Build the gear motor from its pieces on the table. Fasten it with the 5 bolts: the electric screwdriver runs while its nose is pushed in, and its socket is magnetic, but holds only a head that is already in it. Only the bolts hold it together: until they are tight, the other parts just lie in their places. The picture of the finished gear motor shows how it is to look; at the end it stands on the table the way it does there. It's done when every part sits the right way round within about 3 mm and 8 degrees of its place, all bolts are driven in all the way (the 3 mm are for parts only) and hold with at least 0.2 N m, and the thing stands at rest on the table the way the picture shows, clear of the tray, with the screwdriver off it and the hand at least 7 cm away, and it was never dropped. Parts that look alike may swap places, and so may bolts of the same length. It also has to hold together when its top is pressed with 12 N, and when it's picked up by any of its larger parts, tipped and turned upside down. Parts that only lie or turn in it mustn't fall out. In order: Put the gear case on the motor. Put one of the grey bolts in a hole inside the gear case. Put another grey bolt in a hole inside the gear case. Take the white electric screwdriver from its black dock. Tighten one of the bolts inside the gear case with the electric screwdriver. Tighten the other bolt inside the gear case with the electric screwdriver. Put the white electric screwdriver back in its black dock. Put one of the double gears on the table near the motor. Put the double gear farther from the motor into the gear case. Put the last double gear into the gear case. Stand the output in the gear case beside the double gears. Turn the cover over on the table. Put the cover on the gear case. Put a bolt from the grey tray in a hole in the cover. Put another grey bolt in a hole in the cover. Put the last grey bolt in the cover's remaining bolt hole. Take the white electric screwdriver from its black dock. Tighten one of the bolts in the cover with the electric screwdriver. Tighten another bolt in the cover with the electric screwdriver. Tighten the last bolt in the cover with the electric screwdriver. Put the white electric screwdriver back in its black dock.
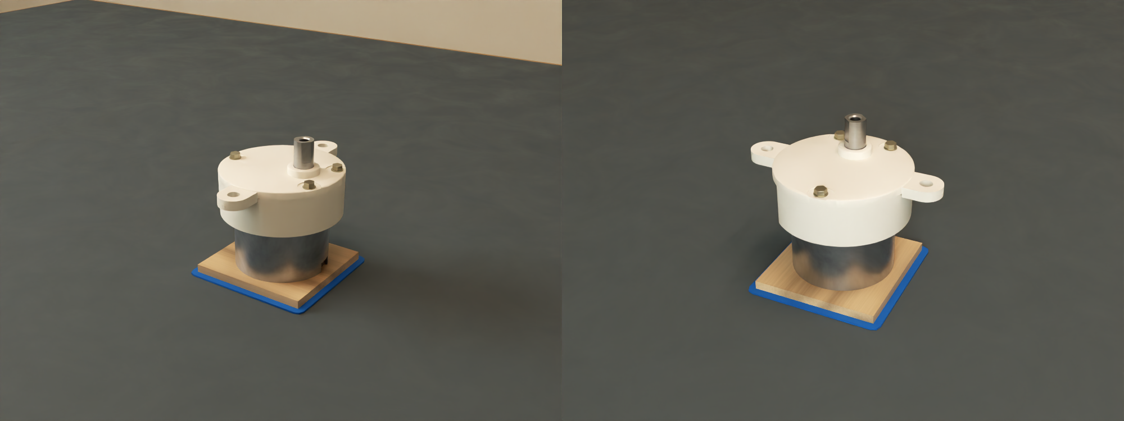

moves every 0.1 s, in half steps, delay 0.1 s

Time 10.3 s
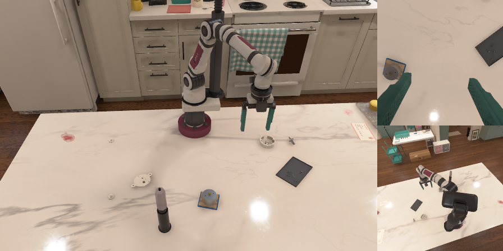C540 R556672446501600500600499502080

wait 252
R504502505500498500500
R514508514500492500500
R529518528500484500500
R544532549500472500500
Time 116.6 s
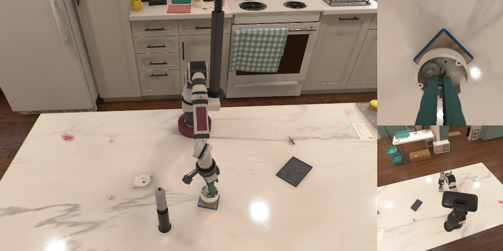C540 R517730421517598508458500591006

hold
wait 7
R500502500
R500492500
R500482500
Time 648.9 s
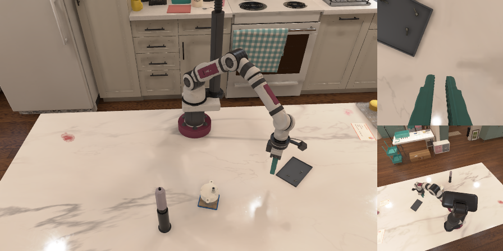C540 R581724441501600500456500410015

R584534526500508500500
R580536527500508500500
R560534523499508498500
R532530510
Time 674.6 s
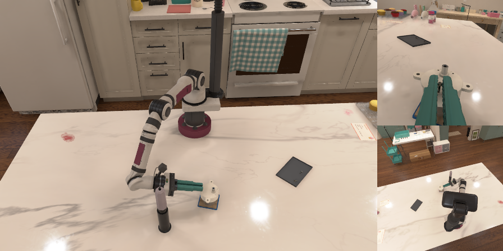C540 R507722421598520502502500400006

R500506500
R501506502
hold
hold
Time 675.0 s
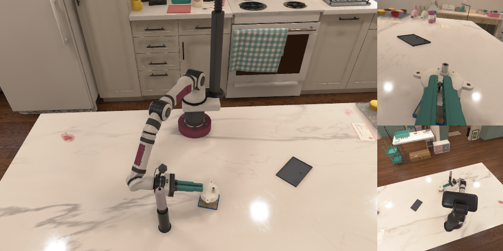C540 R507723421598520502502500400006

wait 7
R500502500
R500504500
hold
hold
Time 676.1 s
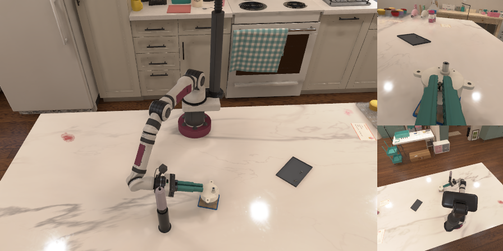C540 R507724421598520502502500400006

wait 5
R498500501499500498514
R498500501499500498504
R500498500500500500500
R500480503
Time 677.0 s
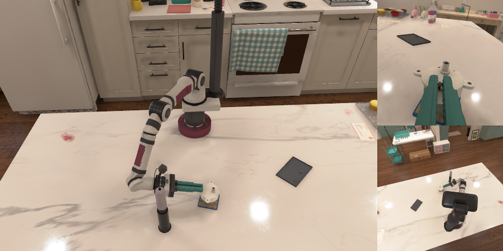C540 R507724421598519502502499400006

R498460504
R497446503
R498442501
R500458500
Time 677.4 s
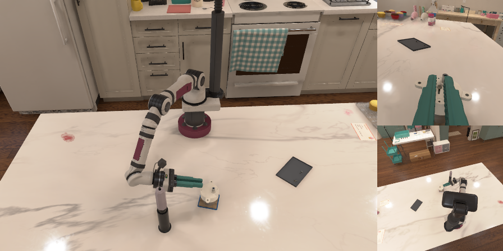C540 R507716422598520502502499400010

hold
hold
hold
hold
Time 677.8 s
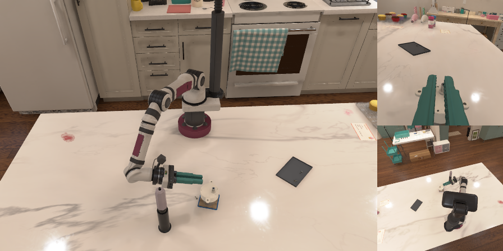C540 R507712422598520502502500400010

hold
hold
hold
hold
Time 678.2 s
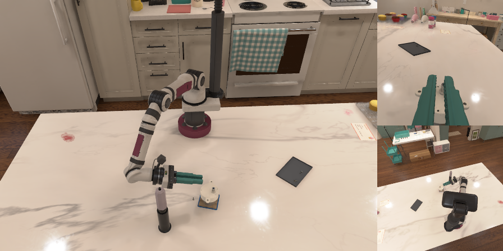C540 R507712422598520502502500400010

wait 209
R500500500500500500505
R500496500494498502500
R497492500488496505507
R496486501475492511500
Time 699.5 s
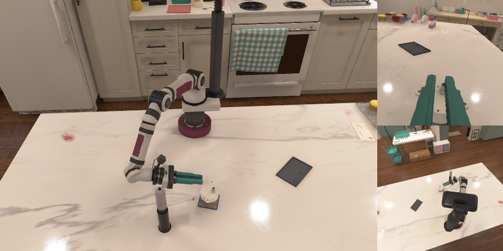C540 R507712422598520502502498400015

R494478502463488518506
R494474502453484521500
R493474501448480522505
R490478501448476522500
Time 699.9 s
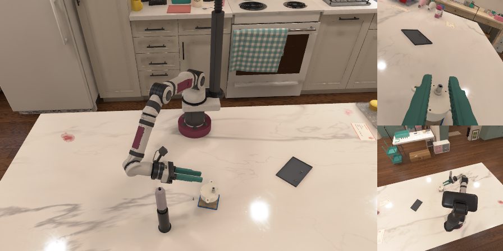C540 R506708422595531503511475404023

R489480499448474522506
R489484499450474524500
R489486499451474523506
R488488502451470523500
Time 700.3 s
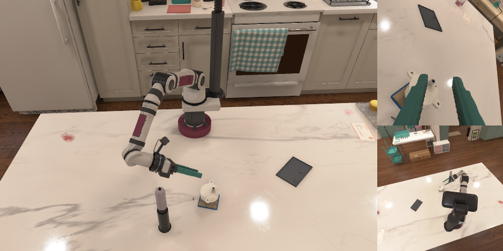C540 R504704422588547504533446422034

R488490502451468523506
R488492502453468521500
R489494499454466523507
R489496499455464522500
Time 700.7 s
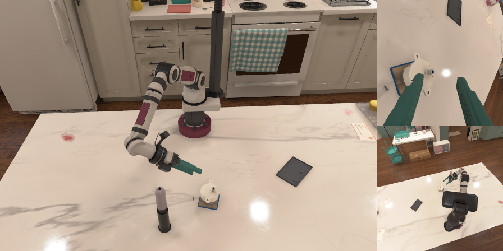C540 R502701422579562503556431454046

R488498502457462523506
R487500503458460522500
R487500500460460521506
R487502500461458522500
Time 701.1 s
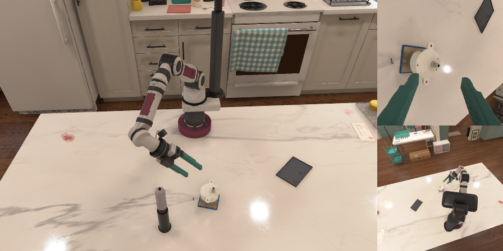C540 R499701422567574501574433493059

R487506500464456522504
R487508500465454521500
R487510500465454521500
R490512501468452521500
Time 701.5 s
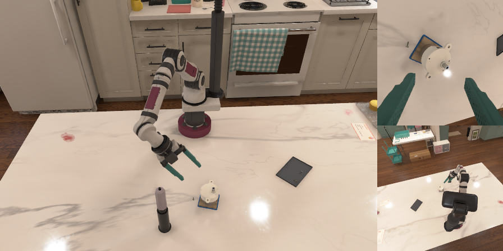C540 R497702422556583499578448534069

R487516500471452522500
R486520502473450520500
R486522502473448520500
R487526500474448519500
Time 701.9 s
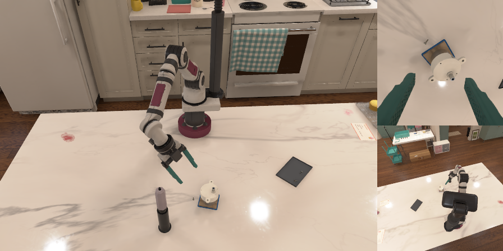C540 R494705422544590497566470568069

R487526500477448519500
R488530502480448519500
R490532503481448518500
R493528504486456514500
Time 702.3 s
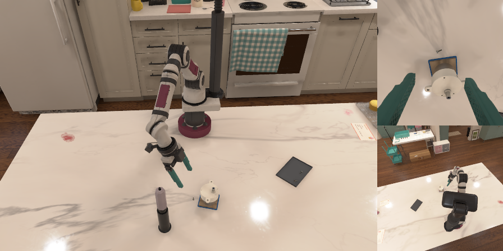C540 R492711423533594496538491592069

R494520502491470511500
R496510501495484507500
R498504501
hold
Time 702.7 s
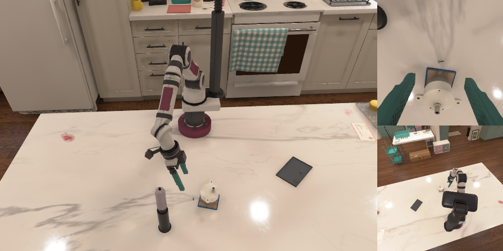C540 R490715423526596496516500599069

R500500500500500500500
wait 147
R500500500500502500500
R500496500500508500500
R500490497503520500497
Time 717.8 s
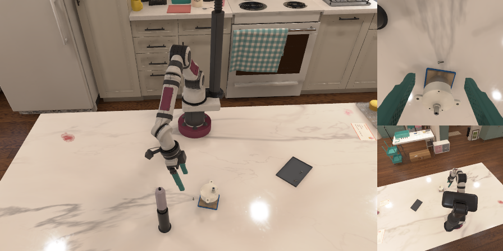C540 R490715423526597496516500599069

R500482497507536502507
R502478496511550501490
R502480496511558501496
R502480496510562499493
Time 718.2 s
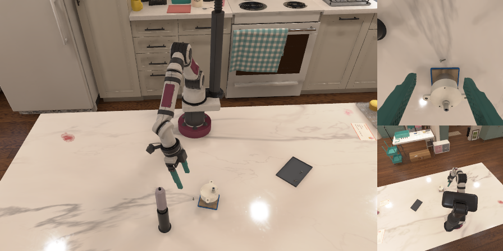C540 R490712423524597494538496592066

R502482499510562499500
R503484500512562498494
R503486497512562498500
R503486497512562498497
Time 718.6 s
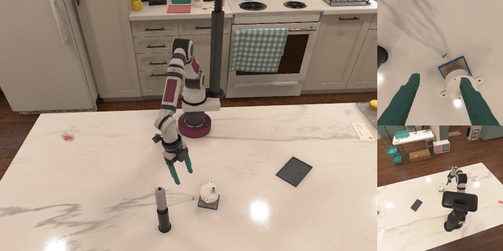C540 R491708422521597491574490567056

R502486496510562499500
R502486496510564499496
R502488496510564497500
R502490499510564497497
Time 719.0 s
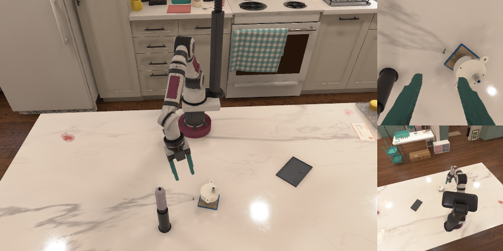C540 R491706421518598490595486528049

R503492500509562498500
R503494500509562498497
R502496499507562496500
R502496499507564496496
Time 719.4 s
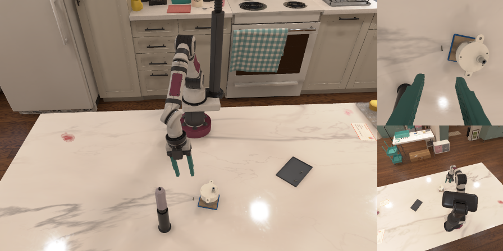C540 R492704421515598489597484483043

R504496499507564496500
R504498499509562495497
R503500497509562495500
R502500499507564496497
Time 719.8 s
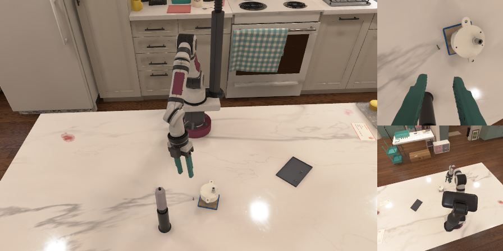C540 R492703421512599488579483442036

R503502497507564496500
R503504497507562496497
R502506499507562496500
R500506500507562496496
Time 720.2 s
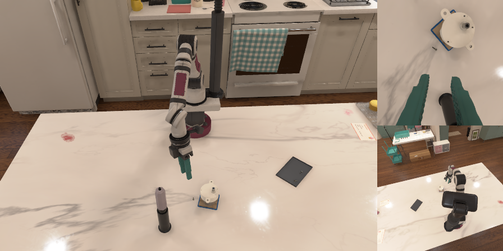C540 R493704420510599489546486412030

R503506500507564496500
R503506500506564498500
R502510499506564498500
R502512499506562498500
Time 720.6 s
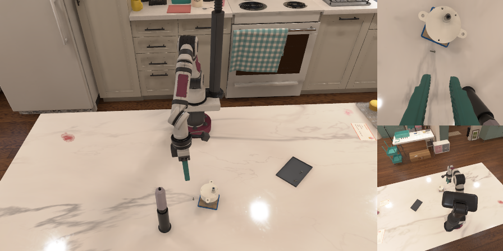C540 R493705420508599490502490401026

R504514499506564498500
R504514499506564498503
R503514500506562498500
R503514500506562498500
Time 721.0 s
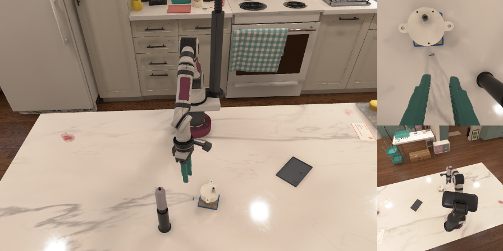C540 R493708420505600492459495409026

R503516500507564499496
R504518499506564501500
R503520500506564501500
R503522503506562501500
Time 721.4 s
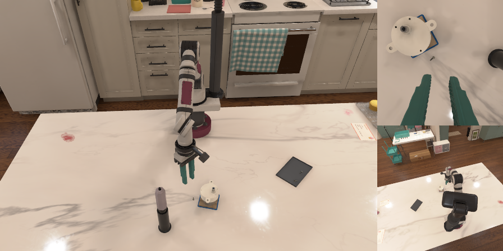C540 R494711420503600495423499436025

R503524500506562501500
R503526497504562502500
R503532497504556502500
R505536496503548500500
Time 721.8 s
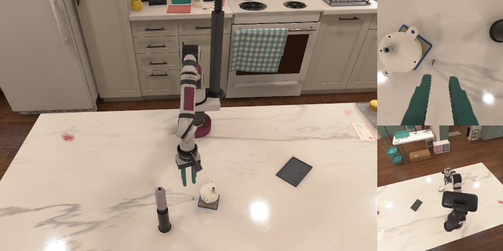C540 R495716420501600498403501475025

R506544498503534500500
R504548499501522502500
R504550499
R503548500
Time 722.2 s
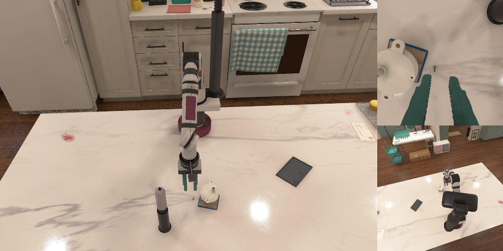C540 R496725420500600500400500501025

R504544502
R505536503
R504526502
R502516499
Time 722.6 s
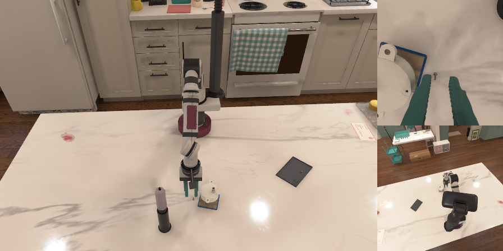C540 R497734420500600501400500503025

hold
R500504500
hold
R500500500
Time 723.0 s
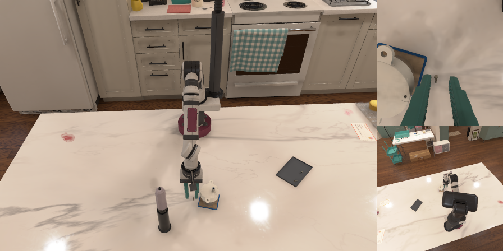C540 R497736420500600500400500502025

hold
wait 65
R500500500500500500486
hold
hold
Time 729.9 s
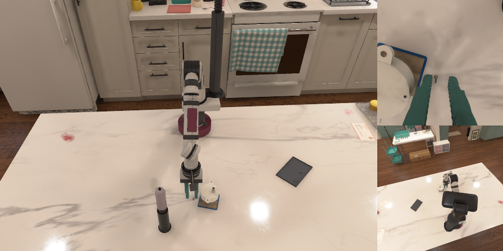C540 R497736420500600500400500502015

hold
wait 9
R502510499
R506522498
R507528499
